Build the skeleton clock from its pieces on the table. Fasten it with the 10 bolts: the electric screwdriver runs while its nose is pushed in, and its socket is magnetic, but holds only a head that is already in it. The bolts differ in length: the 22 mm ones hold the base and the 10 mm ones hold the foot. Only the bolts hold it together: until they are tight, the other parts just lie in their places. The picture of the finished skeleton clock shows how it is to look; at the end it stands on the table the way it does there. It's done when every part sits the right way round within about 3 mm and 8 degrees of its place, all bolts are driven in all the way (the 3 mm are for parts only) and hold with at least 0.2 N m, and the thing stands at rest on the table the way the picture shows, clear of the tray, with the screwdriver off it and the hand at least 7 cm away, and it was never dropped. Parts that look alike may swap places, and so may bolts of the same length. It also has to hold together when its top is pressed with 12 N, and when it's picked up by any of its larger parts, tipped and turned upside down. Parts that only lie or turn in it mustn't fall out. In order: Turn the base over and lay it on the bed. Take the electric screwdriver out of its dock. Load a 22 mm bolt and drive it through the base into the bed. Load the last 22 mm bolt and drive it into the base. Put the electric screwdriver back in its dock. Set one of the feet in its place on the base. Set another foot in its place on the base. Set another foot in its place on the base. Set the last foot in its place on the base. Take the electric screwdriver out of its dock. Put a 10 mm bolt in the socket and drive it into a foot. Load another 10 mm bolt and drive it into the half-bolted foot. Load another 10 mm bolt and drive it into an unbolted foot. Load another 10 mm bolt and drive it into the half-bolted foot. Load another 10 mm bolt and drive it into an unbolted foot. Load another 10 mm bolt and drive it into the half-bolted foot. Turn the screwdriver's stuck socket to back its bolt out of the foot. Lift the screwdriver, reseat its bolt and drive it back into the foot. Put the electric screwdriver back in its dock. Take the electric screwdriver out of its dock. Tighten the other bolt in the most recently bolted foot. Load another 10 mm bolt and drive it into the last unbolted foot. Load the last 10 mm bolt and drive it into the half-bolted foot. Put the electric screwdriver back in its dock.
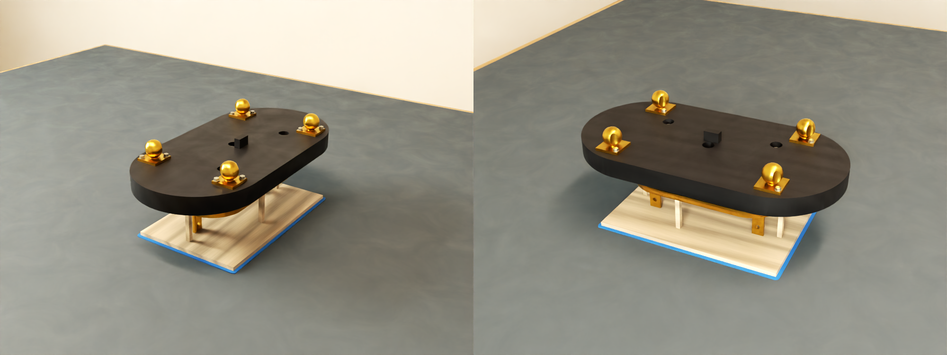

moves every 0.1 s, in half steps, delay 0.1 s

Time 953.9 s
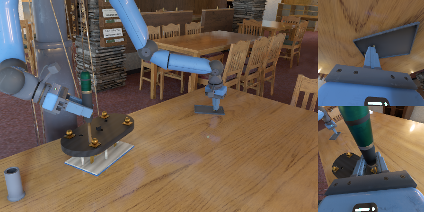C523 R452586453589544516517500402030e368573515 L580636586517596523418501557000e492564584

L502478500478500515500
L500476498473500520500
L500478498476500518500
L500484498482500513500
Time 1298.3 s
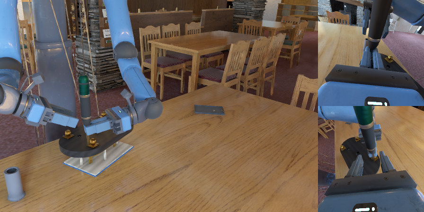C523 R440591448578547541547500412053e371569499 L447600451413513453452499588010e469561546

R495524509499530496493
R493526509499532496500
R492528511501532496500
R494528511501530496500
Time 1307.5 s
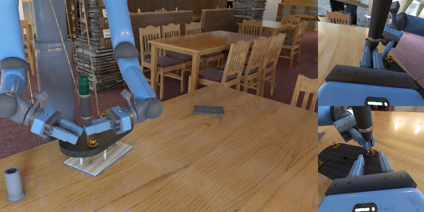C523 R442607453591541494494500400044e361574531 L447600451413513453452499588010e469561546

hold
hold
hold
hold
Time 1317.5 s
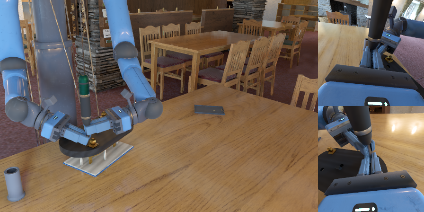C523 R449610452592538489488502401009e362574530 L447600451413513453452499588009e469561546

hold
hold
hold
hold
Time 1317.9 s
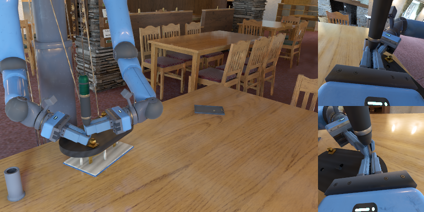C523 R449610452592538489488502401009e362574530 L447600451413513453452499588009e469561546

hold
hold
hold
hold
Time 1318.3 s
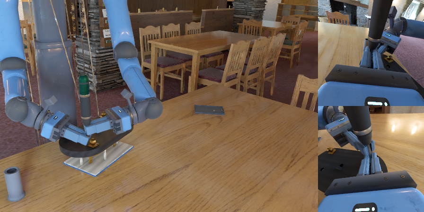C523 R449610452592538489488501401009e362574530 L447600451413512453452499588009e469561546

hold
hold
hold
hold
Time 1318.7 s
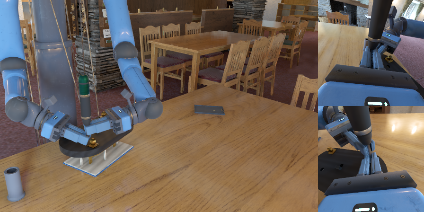C523 R449610452592538489488501401009e362574530 L447600451413512453452499588009e469561546

hold
hold
hold
hold
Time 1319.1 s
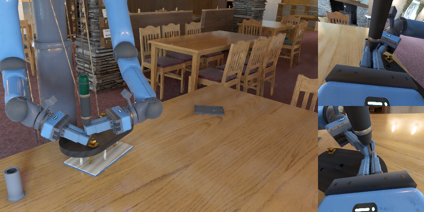C523 R449610452592538489488502401009e361574530 L447600451413513453452499588009e469561546

hold
hold
hold
hold
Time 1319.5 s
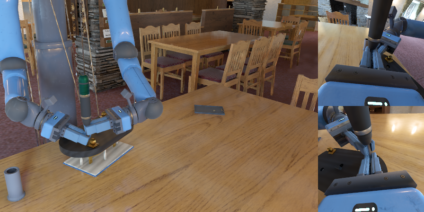C523 R449610452592538489488501401009e361574530 L447600451413513453452499588009e469561546

hold
hold
hold
hold
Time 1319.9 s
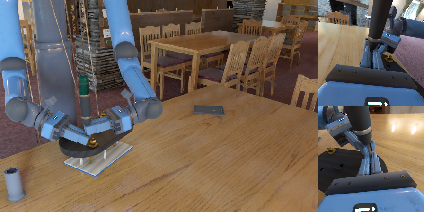C523 R449610452592538489488502401009e361574530 L447600451413513453452499588009e469561546

hold
hold
hold
hold
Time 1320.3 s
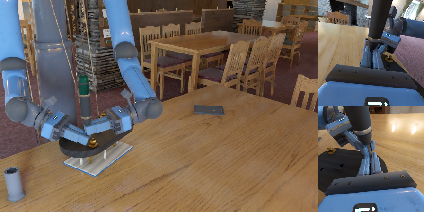C523 R449610452592538489488501401009e361574530 L447600451413512453452499588009e469561546

hold
hold
hold
hold
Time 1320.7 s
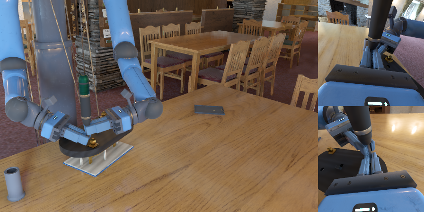C523 R449610452592538489488502401009e361574530 L447600451413513453452499588009e469561546

hold
hold
hold
hold
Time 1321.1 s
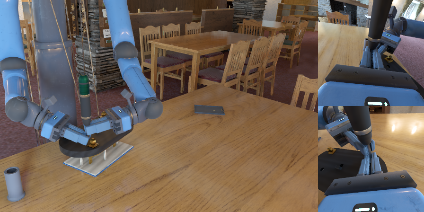C523 R449610452592538489488501401009e361574530 L447600451413513453452499588009e469561546

hold
hold
hold
hold
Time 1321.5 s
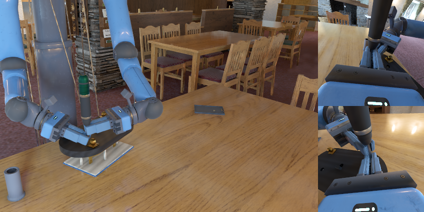C523 R449610452592538489488501401009e361574530 L447600451413513453452499588009e469561546

hold
hold
hold
hold
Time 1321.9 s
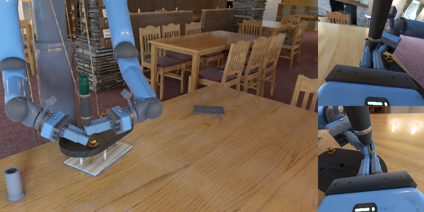C523 R449610452592538489488501401009e361574530 L447600451413513453452499588009e469561546

hold
hold
hold
hold
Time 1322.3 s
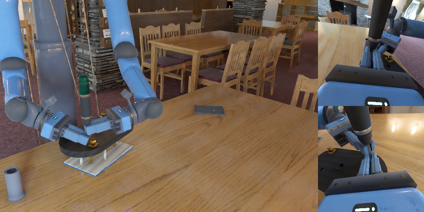C523 R449610452592538489488501401009e361574530 L447600451413513453452499588009e469561546

hold
hold
hold
hold
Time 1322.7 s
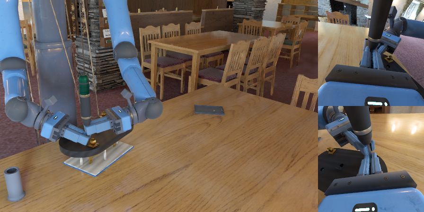C523 R449610452592538489488501401009e361574530 L447600451413513453452499588009e469561546

hold
hold
hold
R502500502496494501500 L498500500498496500500
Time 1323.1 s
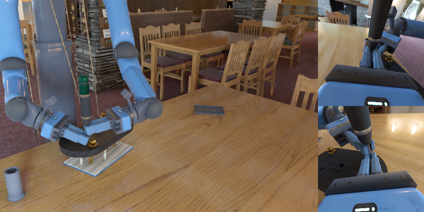C523 R449610452592538489488502401009e361574530 L447600451413513453452499588009e469561546

R502500502496488501500 L498500498498490500500
R502500502496486501500 L498500498498486498500
R502500502496484501500 L498500498500486498500
R502500502496484501500 L498500498500486498500
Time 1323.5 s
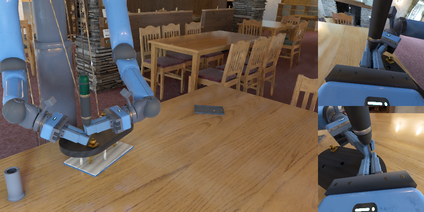C523 R449610452592538496496501400009e363574527 L447600451417512446446499584009e467564550

R502500502496486501500 L500500498498486500500
R502500502498486500500 L500500498498486500500
R502500502498486500500 L500500498498486498500
R500500502498486500500 L500500498498486498500
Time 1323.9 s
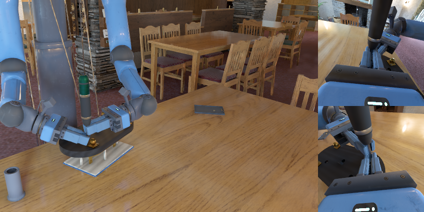C523 R449610452592538506506501400009e365574522 L447600451423512438437499578009e464567556

R500500502498486500500 L500498500498486500500
R500498502498484500500 L500500500500486500500
R503498504498484500500 L500500500500486498500
R503500504498486500500 L500500500498486498500
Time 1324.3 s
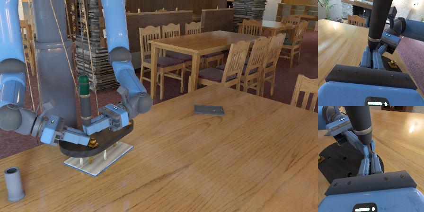C523 R449610452591538516517502401009e367574517 L447600451429512430430499571009e461569562

R502500502496486499500 L500500498500486500500
R502500502496486499500 L502500498500486500500
R502500502496486501500 L502498498500486500500
R502500502496484501500 L502498498500486498500
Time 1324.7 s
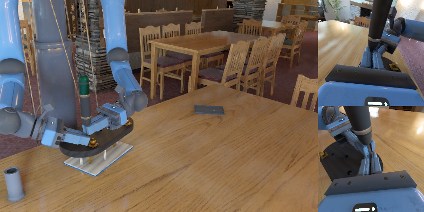C523 R449610452589537525527502404009e369573511 L447600451437512423423499563010e459571567

R503500504496484499500 L500498498500486498500
R503500504496486499500 L500498498500486500500
R502500502496486501500 L502498500498488500500
L502498500498492500500
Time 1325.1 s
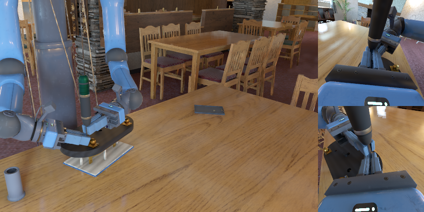C523 R449610452586537535537502407009e371571506 L448600451446513417416499555009e456572572

hold
hold
hold
hold
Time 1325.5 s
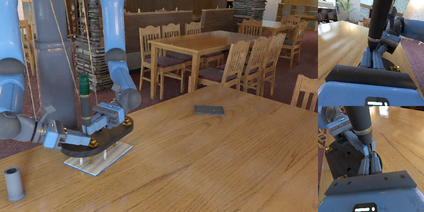C523 R449610452585538537539501408009e371571504 L448600451447512416415499553009e456573574

hold
hold
hold
hold
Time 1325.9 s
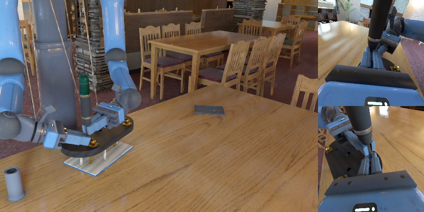C523 R449610452585538537539501408009e371571504 L448600451447513416415499553009e456573574

hold
hold
hold
hold
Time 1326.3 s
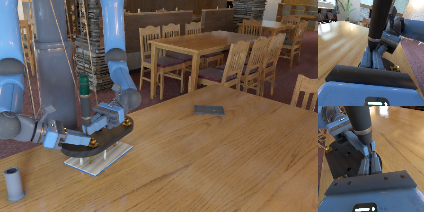C523 R449610452585538537539501408009e371571504 L448600451447512416415499553009e456573574

hold
hold
hold
hold
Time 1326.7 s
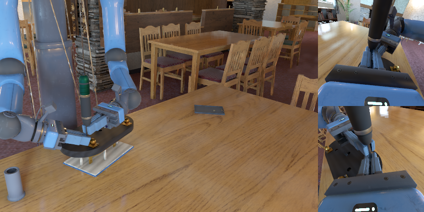C523 R449610452585538537539501408009e371571504 L448600451447512416415499553009e456573574

hold
hold
hold
hold
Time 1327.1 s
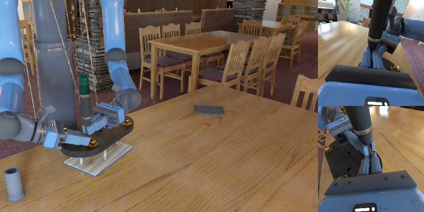C523 R449610452585538537539501408009e371571504 L448600451447512416415499553009e456573574

hold
hold
hold
hold
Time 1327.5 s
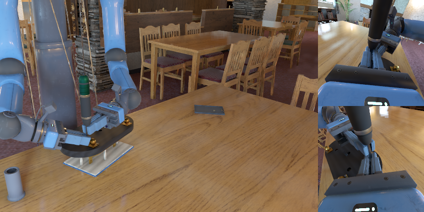C523 R449610452585538537539501408009e371571504 L448600451447513416415499553009e456573574

hold
hold
hold
hold
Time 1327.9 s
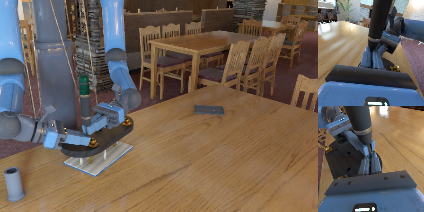C523 R449610452585538537539501408009e371571504 L448600451447512416415499553009e456573574

hold
hold
hold
hold
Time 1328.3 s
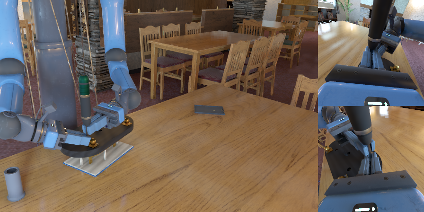C523 R449610452585538537539501408009e371571504 L448600451447512416415499553009e456573574

hold
hold
hold
hold
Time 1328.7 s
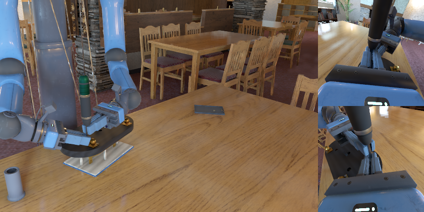C523 R449610452585538537539501408009e371571504 L448600451447512416415499553009e456573574

hold
hold
hold
hold
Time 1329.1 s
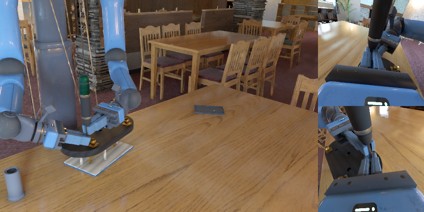C523 R449610452585538537539501408009e371571504 L448600451447512416415499553009e456573574

hold
hold
hold
hold
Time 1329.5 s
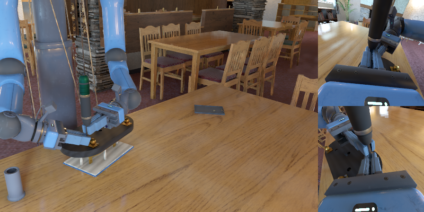C523 R449610452585538537539501408009e371571504 L448600451447512416415499553009e456573574

hold
hold
hold
hold
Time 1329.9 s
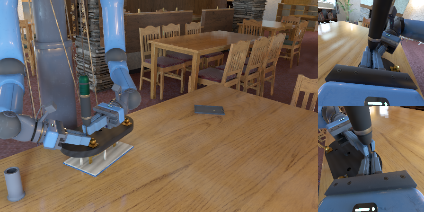C523 R449610452585538537539501408009e371571504 L448600451447512416415499553009e456573574

hold
hold
hold
hold
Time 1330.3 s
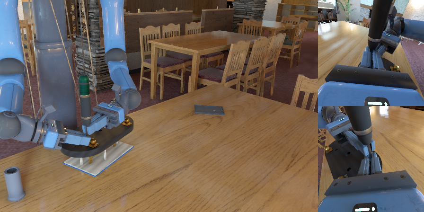C523 R449610452585538537539501408009e371571504 L448600451447512416415499553009e456573574

R500500502498498498514
R500500502498498498507
hold
hold
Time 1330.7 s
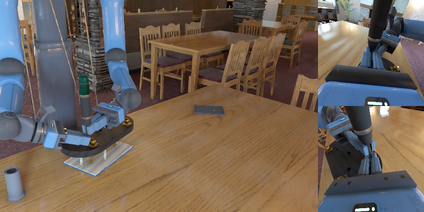C523 R449610452585537537540501408012e372570504 L448600451447513416415499553009e456573574

R502500502498502500500
R500500500498506502500
R498498498499512504500
R498498498499516504500
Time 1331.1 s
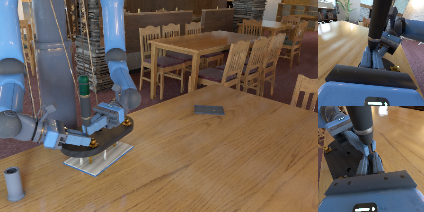C523 R449610452586539534537501407016e371571505 L448600451447512416415498553009e456573574

R498500500499516504500
R498502500499516504500
R498502500499516504500
R498502500501518504500
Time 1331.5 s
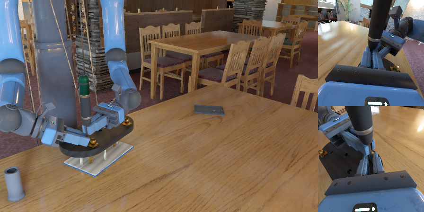C523 R448610452588542523525501403016e369573512 L448600451447512416415499553009e456573574

R498500498501518504500
R498500500499516504500
R500500500499516504500
R500502500499516504500
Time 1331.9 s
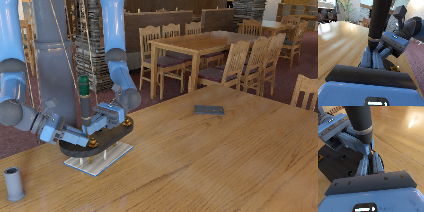C523 R448611452588545511512501401016e366574518 L448600451447512416415499553009e456573574

R500502500499516504500
R500500500499518504500
R500500502499518504500
R500500502499516504500
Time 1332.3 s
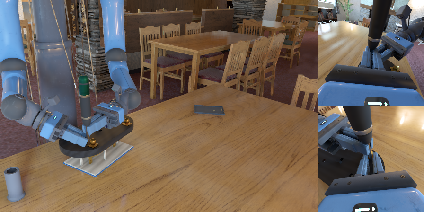C523 R448611452588548500499500400016e364574524 L448600451447512416415499553009e456573574

R500500502501512504500
R500498500500508502500
hold
hold
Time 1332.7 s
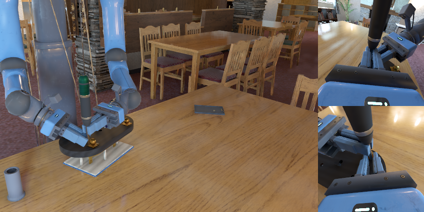C523 R448611452586550492491500400016e362574528 L448600451447512416415499553009e456573574

R500500502500500500484
hold
hold
hold
